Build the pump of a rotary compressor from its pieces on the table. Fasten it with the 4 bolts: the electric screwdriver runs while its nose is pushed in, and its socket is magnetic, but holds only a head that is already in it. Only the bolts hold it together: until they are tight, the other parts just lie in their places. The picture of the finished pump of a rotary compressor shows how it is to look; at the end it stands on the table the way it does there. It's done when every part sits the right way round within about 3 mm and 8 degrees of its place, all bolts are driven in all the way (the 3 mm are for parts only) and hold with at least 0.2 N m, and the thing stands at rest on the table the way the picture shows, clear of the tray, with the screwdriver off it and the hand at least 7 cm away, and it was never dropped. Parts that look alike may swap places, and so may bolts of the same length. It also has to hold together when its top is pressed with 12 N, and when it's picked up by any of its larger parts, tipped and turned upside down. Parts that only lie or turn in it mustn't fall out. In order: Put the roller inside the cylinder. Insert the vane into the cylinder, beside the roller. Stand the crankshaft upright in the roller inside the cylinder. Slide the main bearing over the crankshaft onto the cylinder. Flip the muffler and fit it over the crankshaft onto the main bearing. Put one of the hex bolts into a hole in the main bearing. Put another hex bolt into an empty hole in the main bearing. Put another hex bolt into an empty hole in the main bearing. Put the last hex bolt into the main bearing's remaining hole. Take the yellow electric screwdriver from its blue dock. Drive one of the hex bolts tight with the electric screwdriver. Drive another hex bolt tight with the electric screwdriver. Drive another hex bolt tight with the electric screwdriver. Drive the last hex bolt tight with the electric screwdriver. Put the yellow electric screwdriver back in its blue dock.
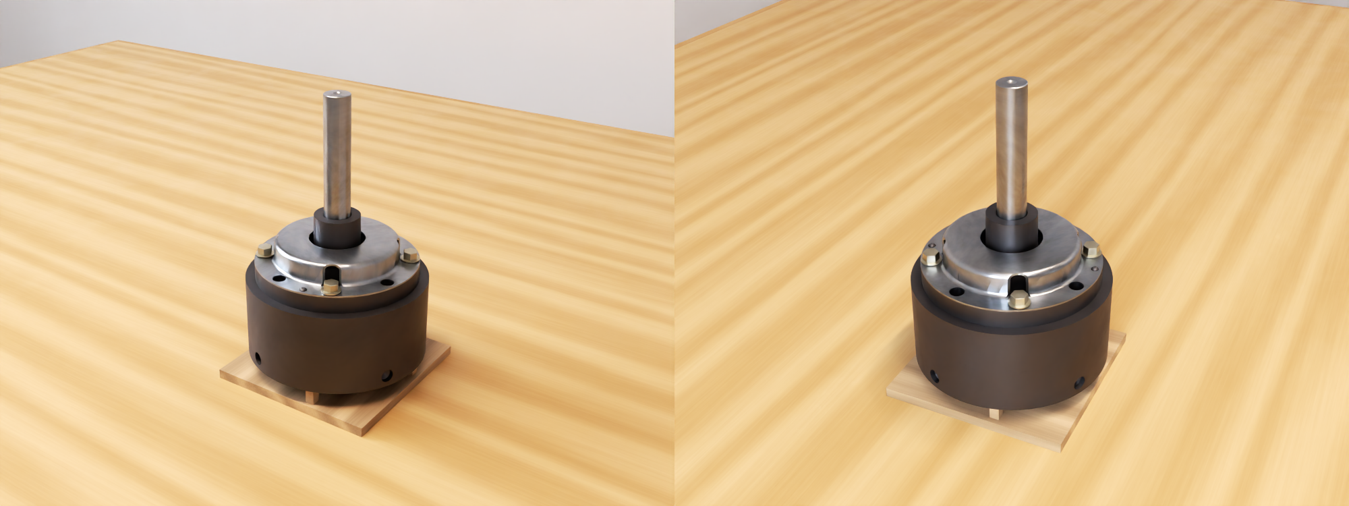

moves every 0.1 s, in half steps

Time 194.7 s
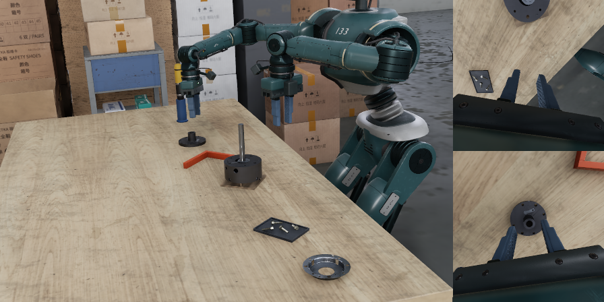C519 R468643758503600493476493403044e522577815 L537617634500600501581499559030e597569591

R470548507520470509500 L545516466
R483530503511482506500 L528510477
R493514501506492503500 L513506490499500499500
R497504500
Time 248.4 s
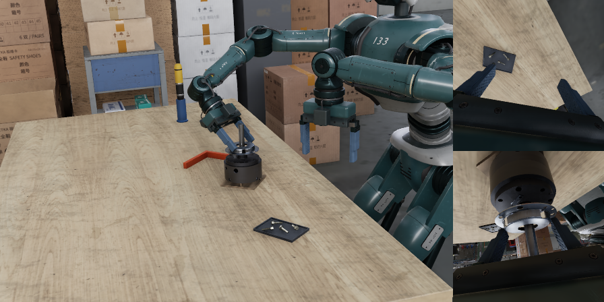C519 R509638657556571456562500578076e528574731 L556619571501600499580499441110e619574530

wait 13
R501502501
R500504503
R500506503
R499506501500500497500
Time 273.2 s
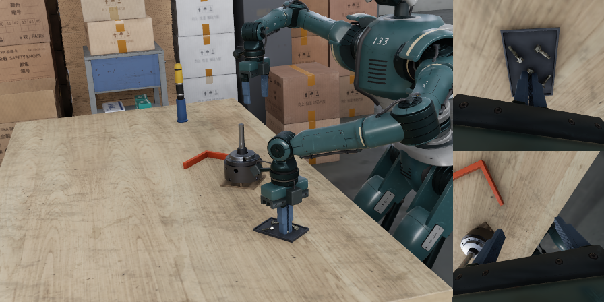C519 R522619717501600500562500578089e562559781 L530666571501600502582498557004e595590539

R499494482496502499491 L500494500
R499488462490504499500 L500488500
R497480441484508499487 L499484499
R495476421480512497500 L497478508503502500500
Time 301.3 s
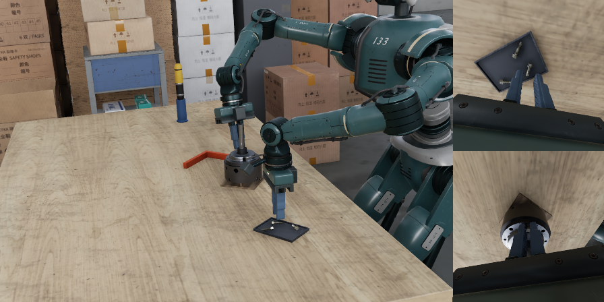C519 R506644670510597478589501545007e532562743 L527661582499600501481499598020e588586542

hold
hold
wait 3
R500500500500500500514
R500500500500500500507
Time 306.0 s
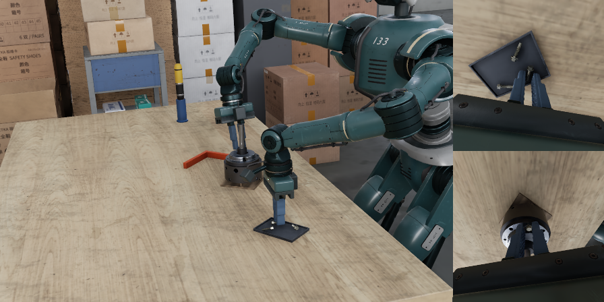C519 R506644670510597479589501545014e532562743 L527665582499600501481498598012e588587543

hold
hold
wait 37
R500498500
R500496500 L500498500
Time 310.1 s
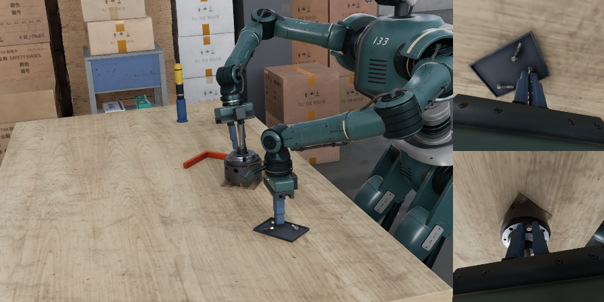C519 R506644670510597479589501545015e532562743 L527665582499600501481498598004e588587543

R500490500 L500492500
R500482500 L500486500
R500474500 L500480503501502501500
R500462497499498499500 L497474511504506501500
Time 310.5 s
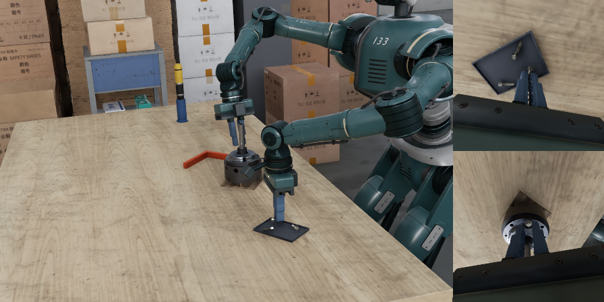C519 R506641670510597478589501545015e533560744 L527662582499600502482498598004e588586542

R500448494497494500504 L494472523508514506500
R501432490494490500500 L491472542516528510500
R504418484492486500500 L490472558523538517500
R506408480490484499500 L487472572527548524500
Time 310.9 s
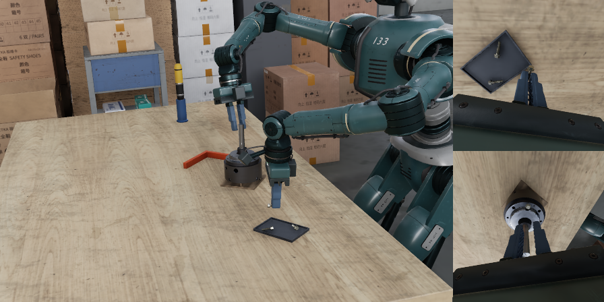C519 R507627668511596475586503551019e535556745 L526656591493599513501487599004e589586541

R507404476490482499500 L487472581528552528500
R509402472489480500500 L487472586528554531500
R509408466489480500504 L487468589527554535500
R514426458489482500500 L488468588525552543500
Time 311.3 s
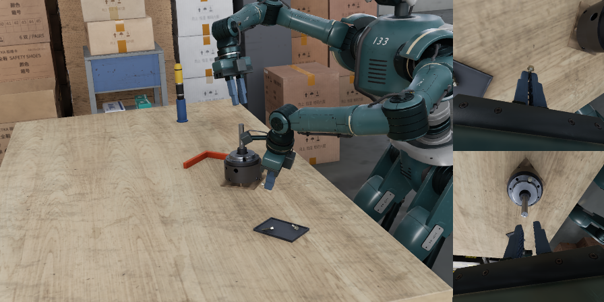C519 R508606662515594469578507562023e536551744 L523650609481591538543473586004e591588541

R521454448487482501500 L485466585524550544500e501514501
R524492439487482501500 L486466582521548547500
R521526439487482501500e485510467 L486466582520544548500
R519554448487482501500 L487470572517536545500
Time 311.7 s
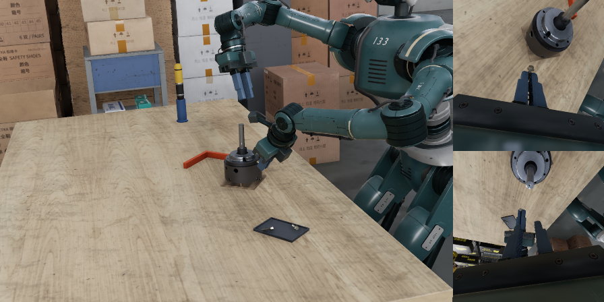C519 R513603650519591464569514571023e534550738 L520642627469574560578483561004e590592542

R517574460487482501504 L491474562513528541500
R514590472489484503500 L496482544508520528500
R509594477487486504500 L497488525506512517500
R506584483489488503500
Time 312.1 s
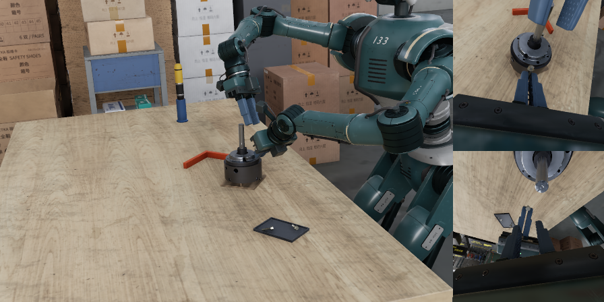C519 R516620643522588458560522577027e530560735 L518638637464562570588498547004e589596544

R503566489493490501500 L500500503
R501542493 L500500500500500500500
R500522497499498501503
R500508500
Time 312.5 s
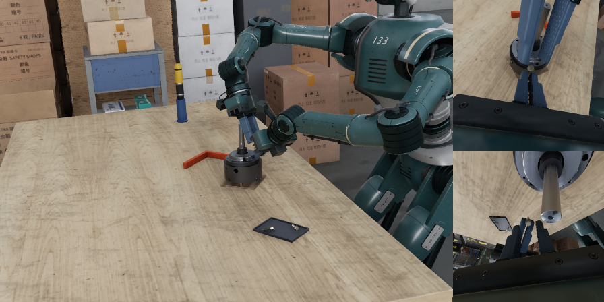C519 R517631641524587456556525579028e529567733 L518638637464562570589499546004e589596544

R500502503500500500497
hold
hold
hold
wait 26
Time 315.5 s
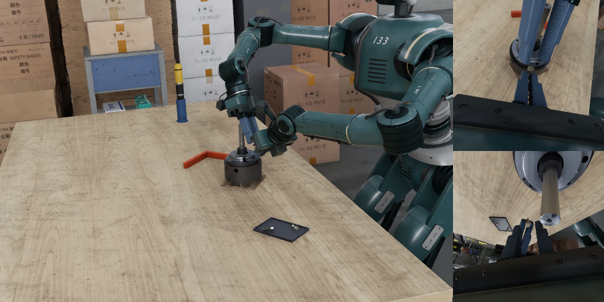C519 R517631641524587456556525579025e529567734 L518638637464562570589499546004e589596544

R500502497500500500491
R501506496
R503510494500500500490
R503512494
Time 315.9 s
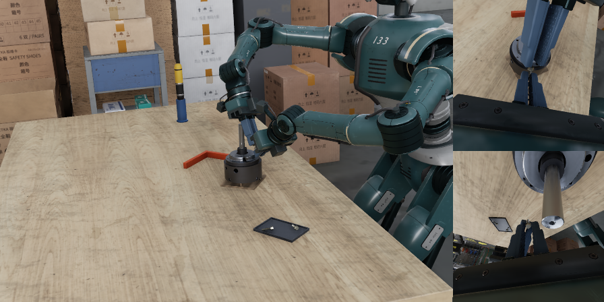C519 R517632640524587456556525579014e529567733 L518638637464562570589499546004e589596544

R501510493
R503508494
R501506496
hold
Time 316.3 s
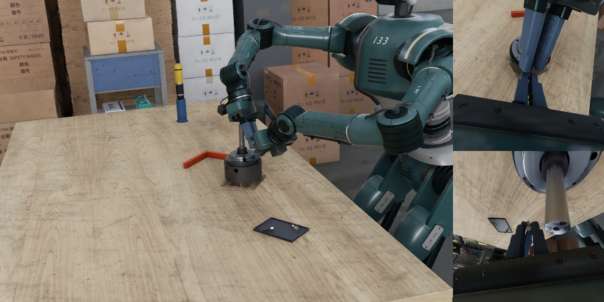C519 R517634639524587456556525579014e528568732 L518638637464562570589499546004e589596544

hold
R500500500500500500486
hold
hold
hold
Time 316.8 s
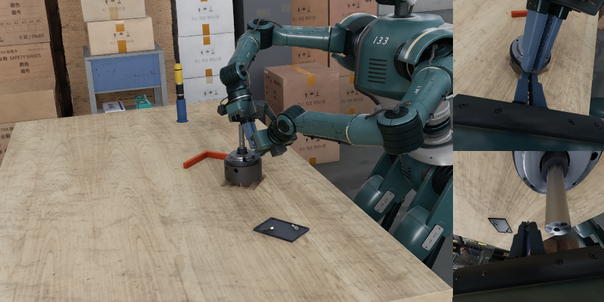C519 R517634639524587456556525579008e528568732 L518638637464562570589499546004e589596544

hold
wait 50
L501500501500500500515
L501500501500500500510
hold
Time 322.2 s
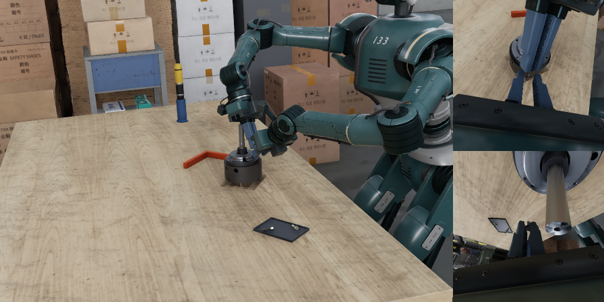C519 R517634639524587456556525579008e528568732 L518638637464562570589499546014e589596544

hold
R500498503
R499494504 L500498497
R497488506 L503494494
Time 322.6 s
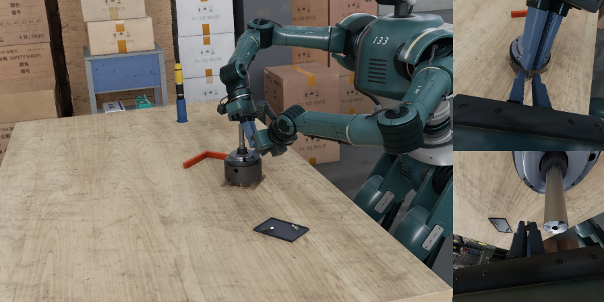C519 R517633640524587456556525579008e529568732 L518637637464562570589499546014e589596544

R497484508 L506492489
R497476514501500501500 L509492483497502503500
R496468524507498504500 L509494477493506504500
R498466535516496510500 L506500469484514510500
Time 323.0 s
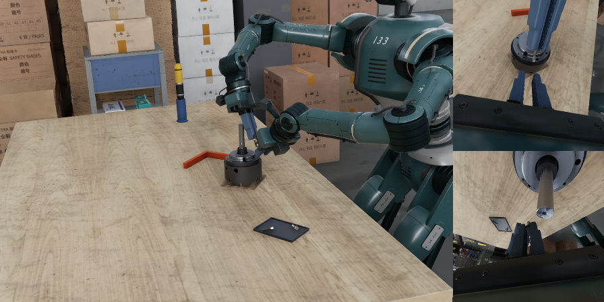C519 R516627644522589459554523581008e529565735 L520636633465563569590503543014e592594542

R504472547524492516500 L503508460476522515500
R510492555534488520500 L500516452467532521504
R512518561541486524500 L496524445460540525500
R511540554540486523500 L496528439456546524500
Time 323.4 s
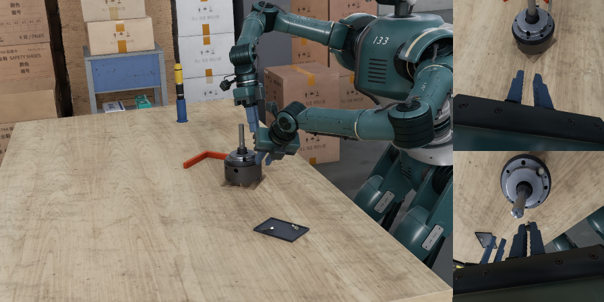C519 R518628656509598484544510589008e532555735 L520640622470574559595526516018e594592540

R507554538532490519500 L495528438457550522500
R503550523523494511500 L496528439459552521500
R500532508511496506500 L497530441459554518500
R501516501504498501500e500498486 L499528439460556517500
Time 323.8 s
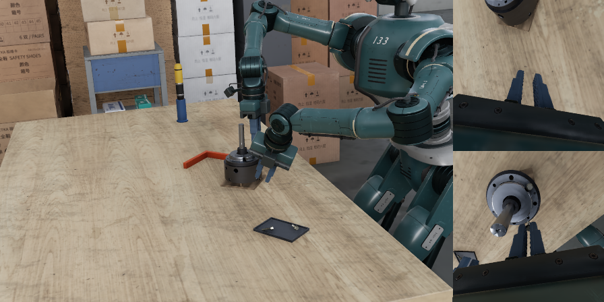C519 R519636660502600499540500592008e531554729 L519646609478587545587538469018e593590540

L499528439462558515500e492486503
R500500500 L499528436462558513500
L497524438465560510500
L497524438466560506500
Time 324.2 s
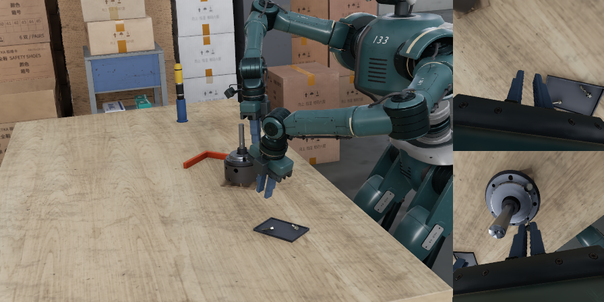C519 R519637660502600499540500592008e531553728 L519652596486595528561530427018e591588541

L495524438467562504500
L495524438467564501505
L499526436470564498500
L500524441473560496500
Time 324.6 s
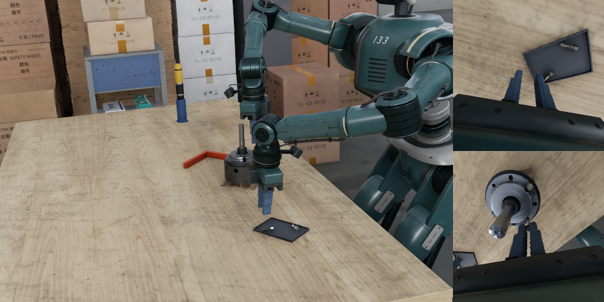C519 R519637660503600499540500592008e531553728 L518657582495599510520511403023e588587543

L500522446477554494497
L497518460483542494500
L499512476487528496500
L501506487493516499500
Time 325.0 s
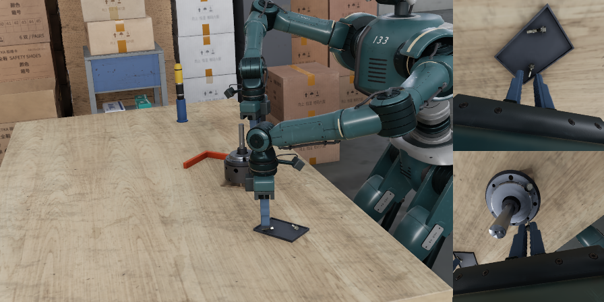C519 R519637660503600499540500592008e531553728 L518661575500600499493499400020e585587544

hold
hold
L500500500
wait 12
R500502500
R500504500
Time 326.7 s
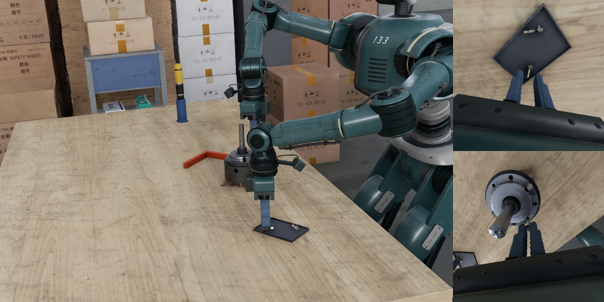C519 R519637660503600499540500592008e531553728 L519661574500600499492499400020e585587544

R500506500
R497508500
R499512501
R500514500
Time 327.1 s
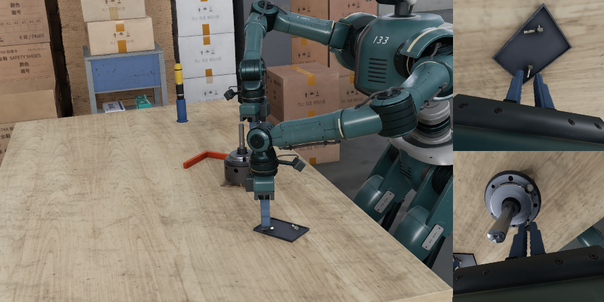C519 R518639660503600499540500592008e531554728 L519661574500600499492499400020e585587544

R503512500
R501510499
R501510499
R500508500
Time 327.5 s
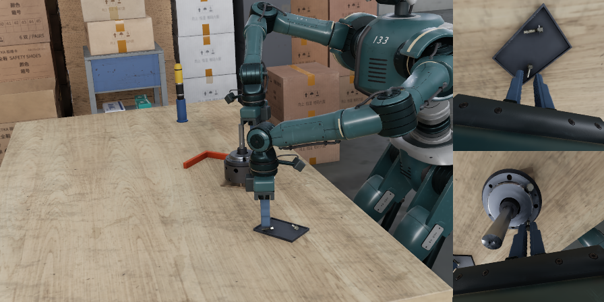C519 R519641660502600499540500592008e530555727 L519661574500600499492499400020e585587544

R501510501
R501514501
R500500500
hold
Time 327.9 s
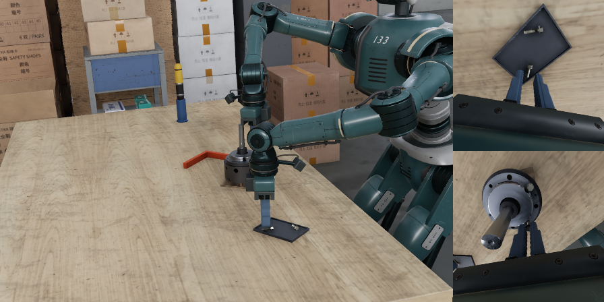C519 R519641660502600499540500592008e530555727 L519661574500600499492499400020e585587544

hold
hold
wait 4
R501500501
R500498503
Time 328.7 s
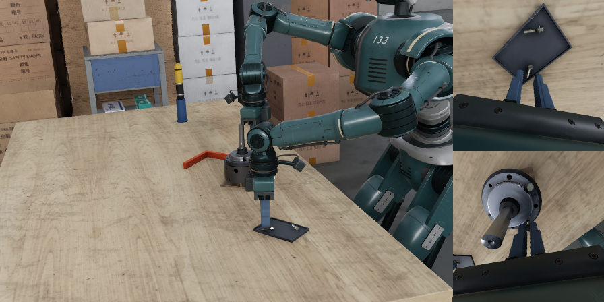C519 R519641660503600499540500592008e530555727 L518661574500600499492499400020e585587544

hold
R499498501
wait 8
R500502500
R500504500
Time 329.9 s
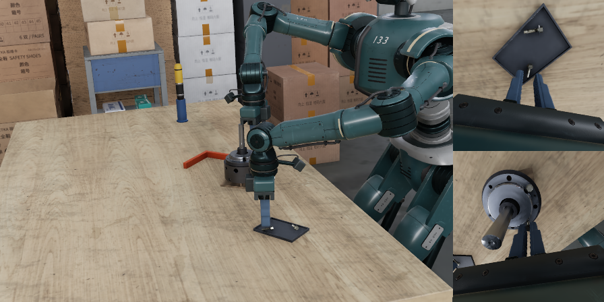C519 R519641660503600499540500592008e530555728 L519661574500600499492499400020e585587544

R500504500
R500504500
R500504500
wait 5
R497502500
R499502501
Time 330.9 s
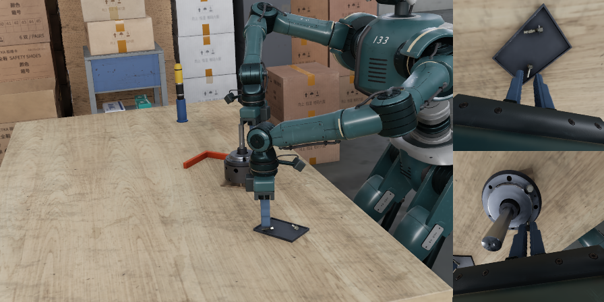C519 R518641660503600499540500592008e530555728 L519661574500600499492499400020e585587544

R503502503
R503504503
R504504501
R503502500
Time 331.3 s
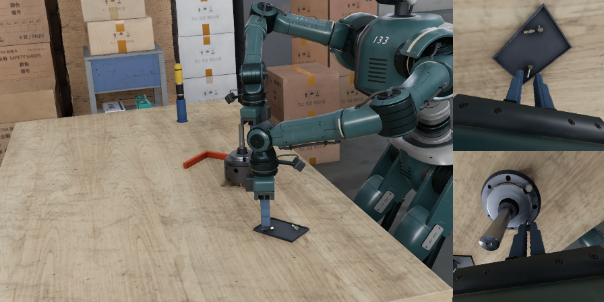C519 R519641660502600499540500592008e530555728 L519661574500600499492499400020e585587544

R501504499
R501504496
R499502496
R499502496
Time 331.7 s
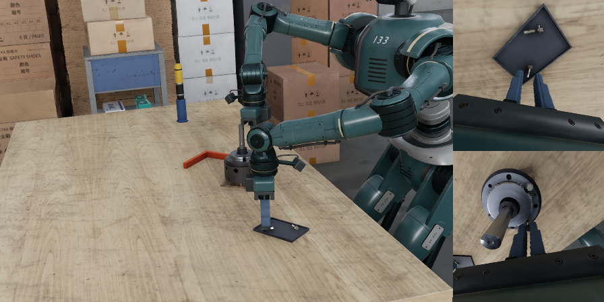C519 R519641660503600499540500592008e530555727 L519661574500600499492499400020e585587544

R496502499
hold
R496504501
R497502503
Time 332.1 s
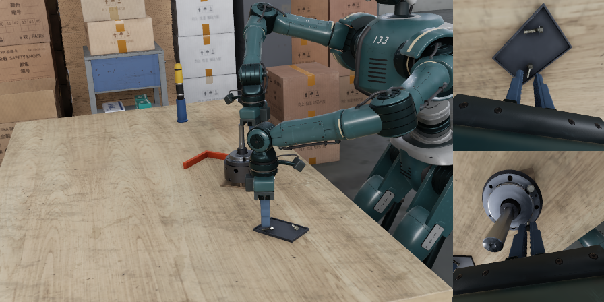C519 R518641660503600499540500592008e530555727 L519661574500600499492499400020e585587544

R499500501
R500500500
R499502499
R499504499
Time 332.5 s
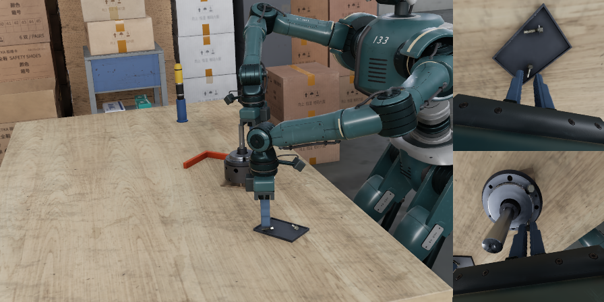C519 R518642660503600499540500592008e530556727 L519661574500600499492499400020e585587544

R500504500
R500504500
R500504500
R500504500
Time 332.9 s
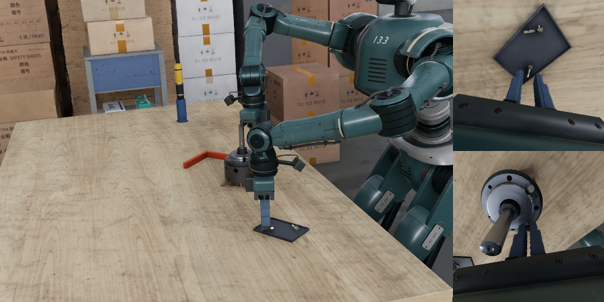C519 R518642660503600499540500592008e530556727 L519661574500600499492499400020e585587544

R500504500
hold
R500504500
hold
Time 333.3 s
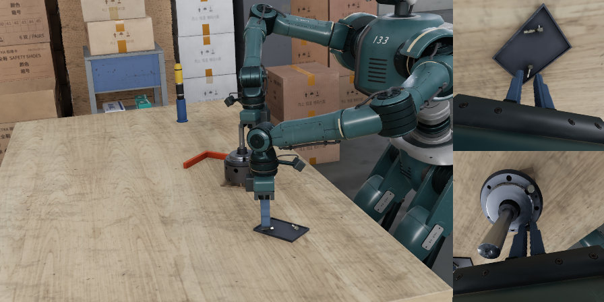C519 R518643660503600499540500592008e530556727 L519661574500600499492499400020e585587544

R500504500
hold
R500504500
hold
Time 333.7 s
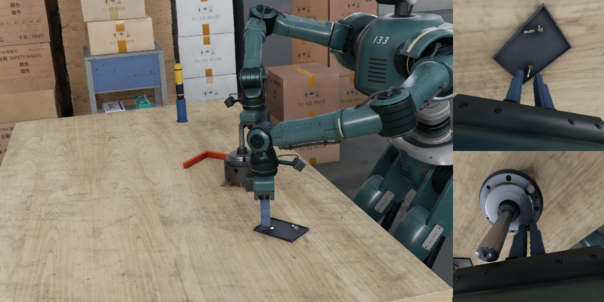C519 R518644660502600499540500592008e530557727 L519661574500600499492499400020e585587544

R500504500
hold
R500506500
hold
R500504500
hold
R500502500
hold
hold
R500500500
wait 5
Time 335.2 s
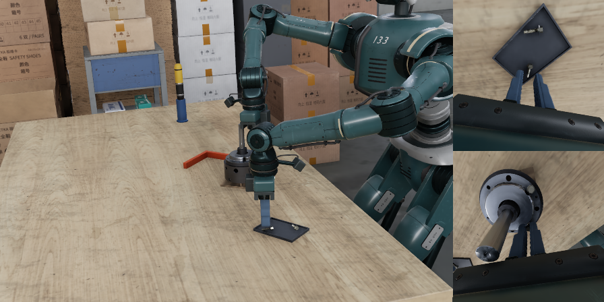C519 R518644660503600499540500592008e530557727 L519661574500600499492499400020e585587544

R500500500500500500514
R500500500500500500507
hold
hold
